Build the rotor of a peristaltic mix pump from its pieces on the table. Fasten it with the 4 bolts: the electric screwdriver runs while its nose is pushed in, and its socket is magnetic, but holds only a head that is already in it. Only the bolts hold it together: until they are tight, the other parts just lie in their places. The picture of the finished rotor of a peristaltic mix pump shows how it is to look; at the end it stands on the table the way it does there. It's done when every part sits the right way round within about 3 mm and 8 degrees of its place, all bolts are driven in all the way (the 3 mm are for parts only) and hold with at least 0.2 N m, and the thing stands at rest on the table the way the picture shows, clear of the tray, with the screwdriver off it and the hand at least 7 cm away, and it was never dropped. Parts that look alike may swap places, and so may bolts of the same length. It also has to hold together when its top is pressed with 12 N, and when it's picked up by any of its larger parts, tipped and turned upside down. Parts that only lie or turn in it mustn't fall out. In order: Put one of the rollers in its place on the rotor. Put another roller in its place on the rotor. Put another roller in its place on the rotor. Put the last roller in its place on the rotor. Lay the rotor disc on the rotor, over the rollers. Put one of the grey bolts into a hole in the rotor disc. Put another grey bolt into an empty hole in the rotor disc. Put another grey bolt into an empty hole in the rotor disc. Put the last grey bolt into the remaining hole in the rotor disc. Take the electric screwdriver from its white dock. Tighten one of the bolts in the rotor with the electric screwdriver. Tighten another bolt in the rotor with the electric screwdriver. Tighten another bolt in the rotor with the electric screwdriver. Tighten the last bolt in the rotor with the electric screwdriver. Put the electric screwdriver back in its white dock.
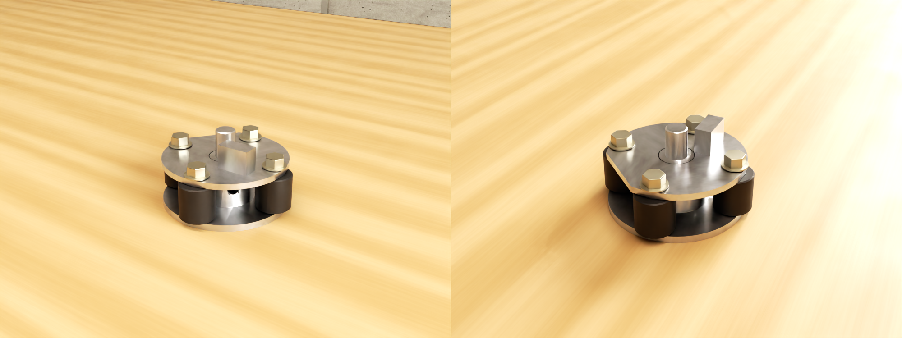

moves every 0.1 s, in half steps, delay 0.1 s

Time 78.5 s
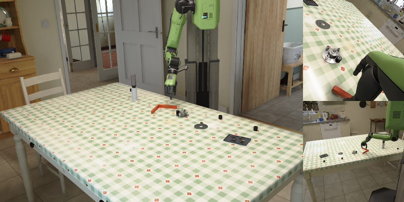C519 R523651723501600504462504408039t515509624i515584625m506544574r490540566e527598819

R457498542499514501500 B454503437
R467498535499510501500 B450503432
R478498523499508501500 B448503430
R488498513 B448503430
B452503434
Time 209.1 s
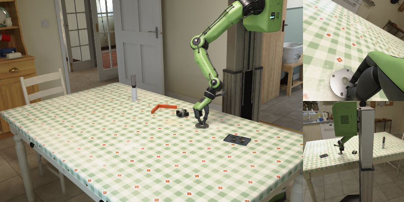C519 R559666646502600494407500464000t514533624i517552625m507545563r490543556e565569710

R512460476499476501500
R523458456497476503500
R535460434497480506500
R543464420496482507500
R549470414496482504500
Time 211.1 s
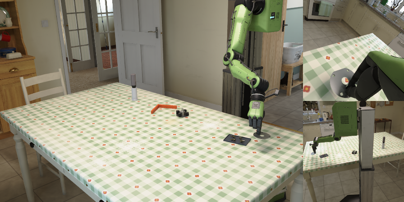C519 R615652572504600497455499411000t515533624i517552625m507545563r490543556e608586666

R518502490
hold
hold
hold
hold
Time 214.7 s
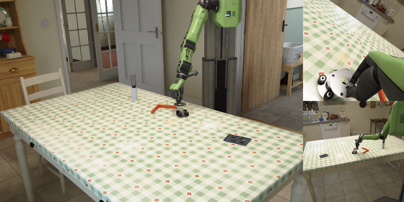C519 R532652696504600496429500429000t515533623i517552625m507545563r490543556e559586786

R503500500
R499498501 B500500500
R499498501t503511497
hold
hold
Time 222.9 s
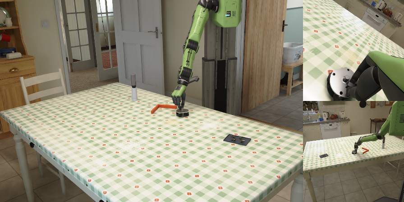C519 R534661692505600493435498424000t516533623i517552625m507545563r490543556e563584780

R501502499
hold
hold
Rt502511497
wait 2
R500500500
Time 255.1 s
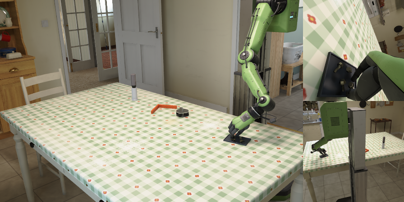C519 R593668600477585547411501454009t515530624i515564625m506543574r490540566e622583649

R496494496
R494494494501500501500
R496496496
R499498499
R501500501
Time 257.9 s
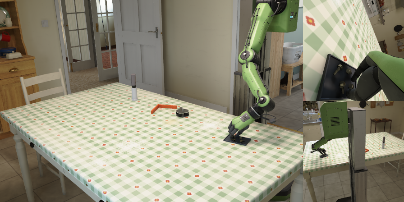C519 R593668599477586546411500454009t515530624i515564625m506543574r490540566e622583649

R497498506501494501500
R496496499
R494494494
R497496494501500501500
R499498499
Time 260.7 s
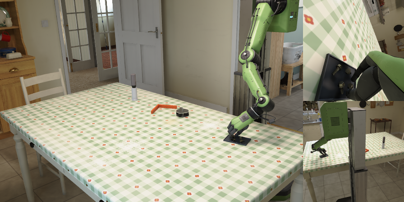C519 R592668599477585548410501456009t515530624i515564625m506543574r490540566e622583648

R494494497501502501500
R494494497
hold
hold
R503500500
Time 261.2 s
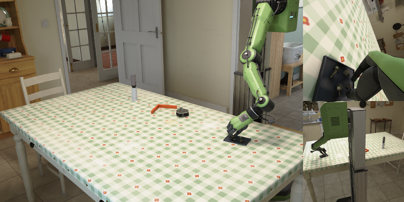C519 R591667598477584549410500457009t515530624i515564625m506543574r490540566e623582646

R506504500499500499500
R506504500496500499500
R503502500
R501502501
hold
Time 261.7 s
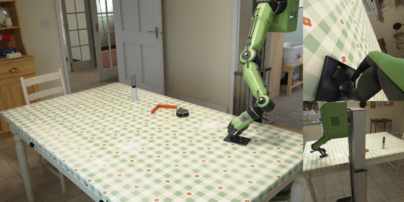C519 R592668598478585547410500457009t515530624i515564625m506543574r490540566e623583647

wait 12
Rt500501500i500499500
Rt500504500i501495500
hold
Rt500504500i500495500
Rt500504500i500495500
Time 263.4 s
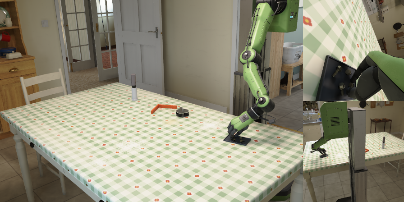C519 R592668598478585547410500457003t515533624i516560625m506543574r490540566e623583647

Rt500504500i500495500
Rt500504500i501494500
Rt501503499i501496499m500500499
R500500500t501504498i501495497m500500497r500500497
R500498500t501508498i501492497
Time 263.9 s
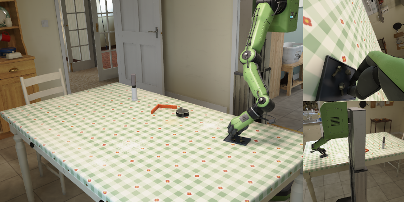C519 R592668598478585547410500457000t515535624i516557626m506543573r490540565e623583647

R500496500503500500500i501493498m500500497r500500497
R500492500504500501500t500507499m500500497r500501497
R500488500m500500497
R500490500501500501500t501507498m500500497r500501498
hold
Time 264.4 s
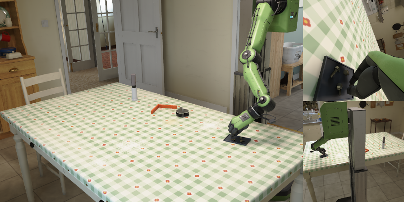C519 R592666598477584549410500457000t515535625i516556626m506544568r490541560e623582647

hold
hold
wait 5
Rt502507498
hold
hold
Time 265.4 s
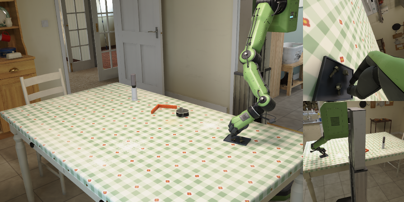C519 R592666598477584549410500457000t515536625i516556626m506544567r490542560e623582647

hold
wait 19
R500502500
R500504500
R501506501499500499500
R501508501496500499500
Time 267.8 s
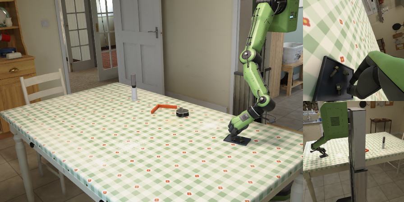C519 R592666598477584549410500457000t515536625i516556626m506544567r490542560e623582647

R500508500t501505499i501496499
Rt500501500i500499500
Rt500499500i500501500
Rt500497500i499502500
Rt500496500i499503500
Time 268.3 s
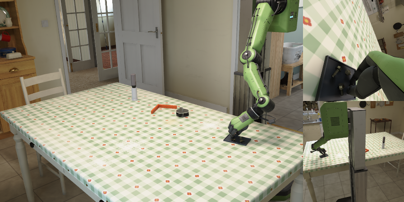C519 R592668598478585548410500457001t515535625i516558626m506544567r490542560e623583647

Rt500495500i499506500m500500501r500500501
Rm500500502r500499503
Ri500504499m500499504r500499504
Rr500499504
Rm500500503r500500503
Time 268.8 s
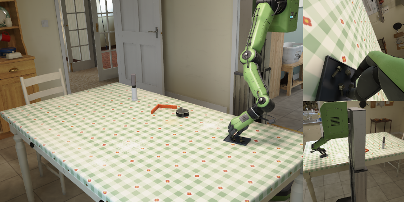C519 R592668598478585548410500457009t515529625i515563626m507543570r490541563e623583647

Rm500500502r500500502
Rm500500502
Rm500501502
hold
hold
Rt500500499
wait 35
R501500501
R502502504
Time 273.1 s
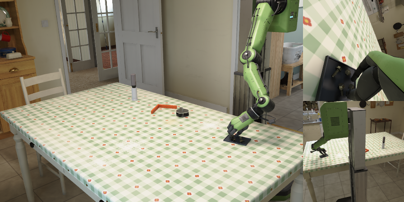C519 R592668598478585548410500457010t515529624i515565625m507544574r490540566e623583647

R502504507
hold
hold
Rt500504499i500496499m500500498r500500499
Rm500500497r500500497
Rm500500497
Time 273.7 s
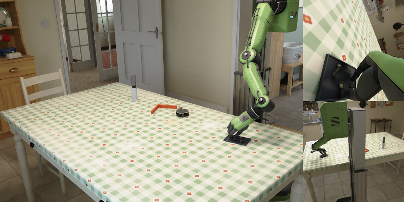C519 R592668599478585547410500457009t515530624i515564625m507544574r490540566e623583647

Rm500500497r500500497
Rm500500497r500500497
R500498500t500496501i500503501m499500503r500500503
Ri499504501m499499504
R500500500t500497501r500500504
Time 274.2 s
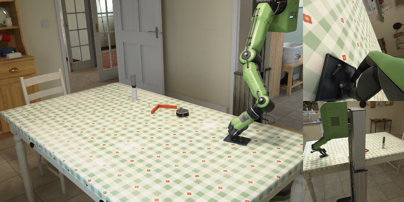C519 R592668599478585548410500457005t515532623i516561624m506544570r490540562e623583648

hold
hold
Rm500501501
hold
hold
Ri500499500
hold
Rt501499501
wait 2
R501500501
Rt501498500
hold
R499500501
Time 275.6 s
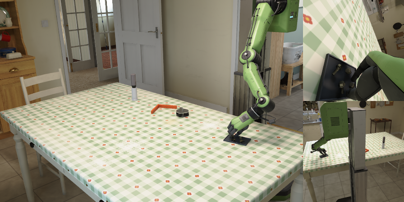C519 R592668599478585548410500457009t515529624i515564625m506544575r490540566e623583648

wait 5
R500498500501500501500
hold
Rt501500500
Rt500501500
hold
hold
hold
hold
Rt499505500i500495500
hold
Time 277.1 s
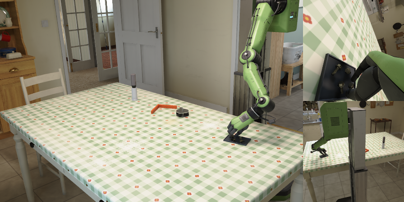C519 R592668599478585548410500457009t516530625i515564625m506544575r490540566e623583647

R501500501500500500500t500505500i501495500
Rt500505500i501495500
Rt500505500i500497500
R500500500t500504499i500496499m500500499
Rt501504498i501495498m500500497r500500497
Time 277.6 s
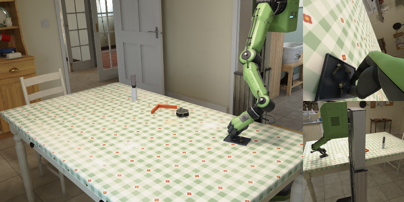C519 R592668599478585548410500457001t515536625i516559626m506544575r490540566e623583648

Rt501507498i501492498
Ri501493498m500500497r500500497
R500496500501500501500m500500497r500500497
R500492500m500500497
R501490499504500501500m500500497r500501498
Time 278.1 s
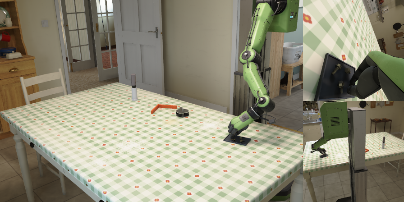C519 R592667599477584549410500457000t515536625i516557626m506544570r490540561e623583647

R500492500
R500494500
hold
hold
hold
Rm500500499
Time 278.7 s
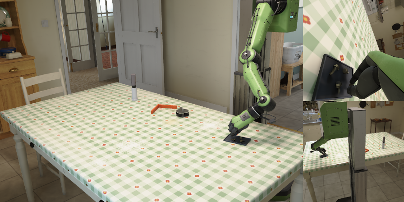C519 R592666599477583550410500457000t515536625i516557626m506544568r490541560e623582647

hold
Rt502507498
hold
hold
Rt501507498
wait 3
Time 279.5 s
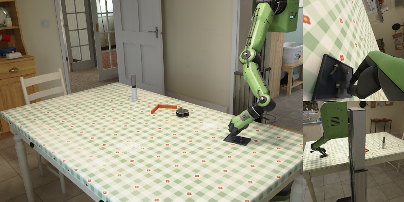C519 R592666599477583550410500457000t515536625i516557626m506544567r490541560e623582647

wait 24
R501492499501500501500
R504478496506498503500
R511468486506496503500
R523466473500494500500
R536466457493490496500
R548464446488486492500
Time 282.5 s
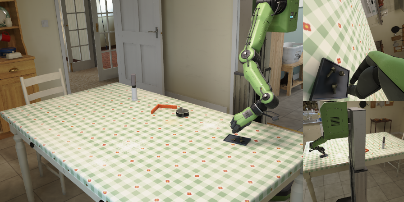C519 R595660596475582551411501455000t515536625i516557626m506544567r490541560e622582646

R558470442484482488500
R565482446481480485500
R567490453480478484500
R568490457480478484500
R567488462480480484500
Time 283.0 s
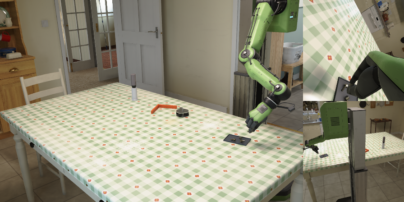C519 R611654581477591534420502440000t515536625i516557626m506544567r490541560e621581646

R564488464481482485500
R554488472486484486500
R539490479490488490500
R524494490493494493500
R510498496
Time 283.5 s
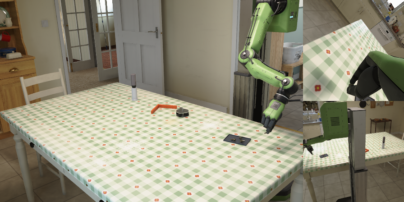C519 R626651572484597517431501428000t515536625i516557626m506544567r490541560e622582648

hold
hold
hold
R501500501
B498500498
R494500503 B491500491
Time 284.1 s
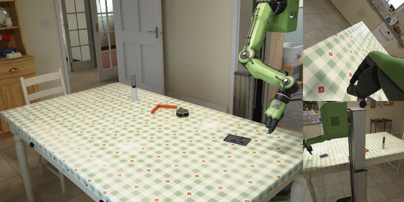C519 R627650572486598515431501427000t515536625i516557626m506544567r490541560e622583648

R479502508499504501500 B481500480
R461504515497508503500 B470501468
R451504522497510506500 B461502457
R450504524497510506500 B452502448
R460504522497508506500 B445503443
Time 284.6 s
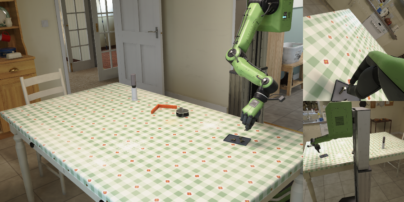C519 R594652594485597517420498440000t515536625i516557626m506544567r490541560e598581673

R468504519497506506500 B439504436
R471504519499506504500 B435504432
R478502518499506504500t500507498 B433504430
R488500513 B433504429
R495500509 B434505430
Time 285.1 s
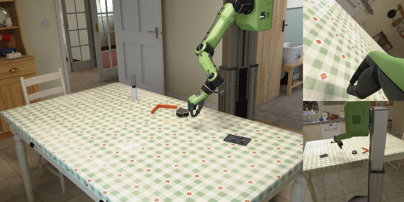C519 R543653647486597520407494465000t515536625i516557626m506544567r490541560e571580716

R501498501t501507498 B436504433
R508496494 B441504439
R517494483499496499500 B448503445
R519494477500494497500 B456503454
R523494467501494496500t502507498 B464502464
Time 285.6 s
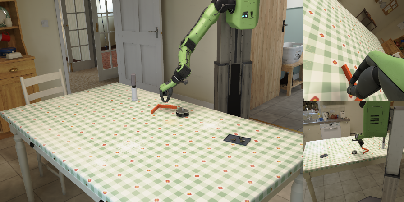C519 R509653715492597522401495489000t514536625i516557626m506544567r490541560e553581779

R526492461501492496500 B474501474
R526492458500490494500 B485501486
R527494457500492494500
R526496458500492494500
R518496470500494497500
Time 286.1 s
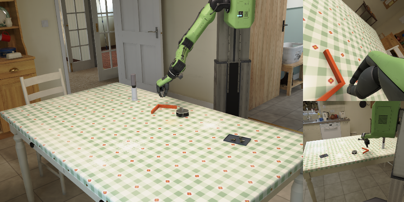C519 R511651724497598521401500488000t515536625i516557626m506544567r490541560e555582786

R507498487499496499500
R503498500
hold
R501500499
hold
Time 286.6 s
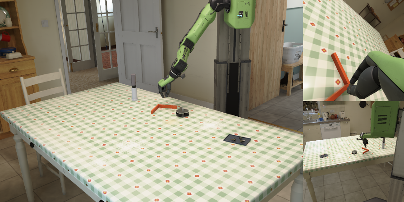C519 R512650722498598521401501485000t515536625i516557626m506544567r490541560e555582785

R501500496
hold
R500500503
R500500503
hold
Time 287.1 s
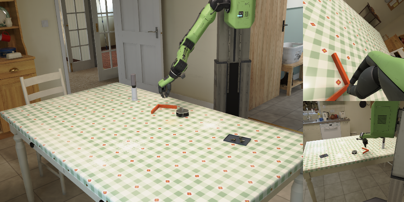C519 R512650722498598521401501486000t515536625i516557626m506544567r490541560e555583785

hold
hold
R503500494497498500500
R512500481493496499500
R522502466487492496500
R534502447480488495500
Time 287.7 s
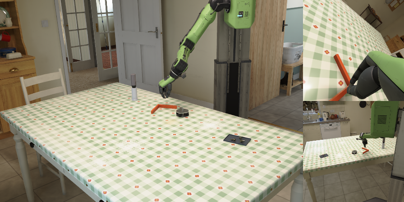C519 R514651719498599517401501483000t515536625i516557626m506544567r490541560e556583785

R541500437474484495500
R545498432470484494500
R548498432470484494500
R549494434470484494500
R552494436470484494500
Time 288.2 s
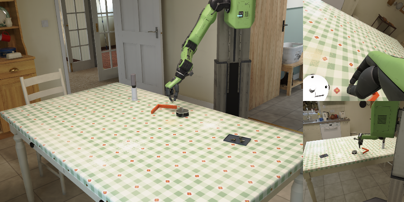C519 R525650701503600493405501469000t515536625i516557626m506544567r490541560e560586784

R552502445472486492500
R548508455476488491500
R537510469481490493500
R524508481487494496500
R510506493
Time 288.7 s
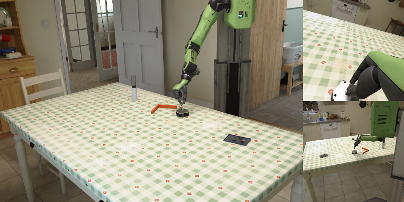C519 R538651688513595472409500458000t515536625i516557626m506544567r490541560e566589784

hold
R500500500500500500500
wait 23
Rt501507498
hold
hold
hold
hold
hold
hold
hold
R503500500
R512500490501496501500
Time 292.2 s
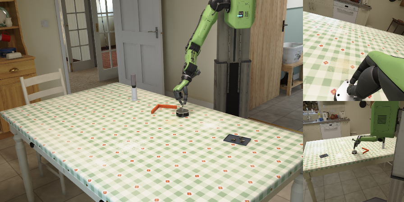C519 R538652687513595471409500458000t515536625i516557626m506544567r490541560e566589783

R524502478501490501500
R528508471501488501500
R526514475501488501500
R518518484501490501500
R507524496501494501500
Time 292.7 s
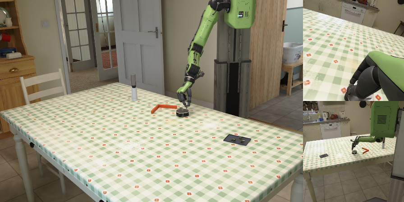C519 R544654682515595474414500449000t515536625i516557626m506544567r490541560e570591779

R501516499500496500500
R501506501
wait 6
R500500500
hold
hold
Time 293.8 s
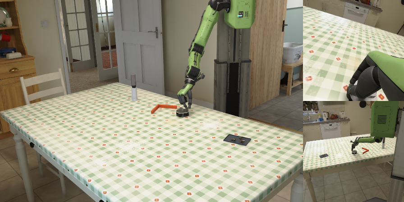C519 R544657682515596475415500447000t515536625i516557626m506544567r490541560e571591777

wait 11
R500502500
R499506501
R499508499
hold
hold
R500500500
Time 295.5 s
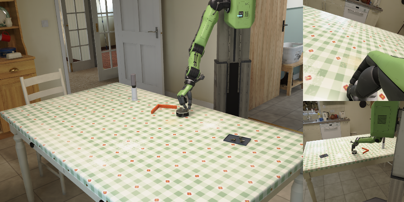C519 R544658682515596475415500447000t515536625i516557626m506544567r490541560e571591777

hold
R503500500
hold
R501500499
R500502500496502499500
